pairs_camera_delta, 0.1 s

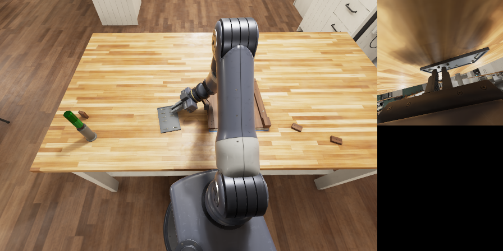R -72 -79 860, -78 43 46, 16 84 -51, 11. Base. Camera 1480, 0 -51 -86

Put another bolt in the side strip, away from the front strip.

position x=-2 y=+3 z=+5 rotation rx=+0.0 ry=+0.0 rz=+0.1 | base forward=+0 left=+0 turn_left=+0.0
